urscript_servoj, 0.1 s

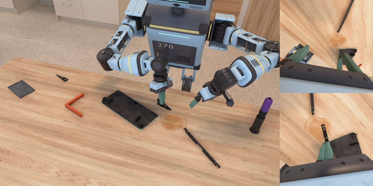R joints 101 14 -73 104 -116 94 27, 482 25 110, 19 18 -97, 83 -56 6, 0. L joints 131 47 -101 92 -57 86 -91, 500 215 182, -27 -32 -91, 73 -69 2, 110. Torso joints 367. Base. Camera 1392 179 942, -73 -22 -65, -30 95 1
servoj([1.7602, 0.2485, -1.2816, 1.8125, -2.0239, 1.6372, 0.4651]) # right
rq_move(255) # right
servoj([2.2942, 0.8187, -1.7623, 1.6075, -0.9983, 1.4940, -1.5851]) # left
rq_move(0) # left
set_torso([0.367])
set_base([0.000, 0.000, 0.0000])

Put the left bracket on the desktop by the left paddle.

servoj([1.7295, 0.2477, -1.2527, 1.7821, -2.0262, 1.6805, 0.6800]) # right
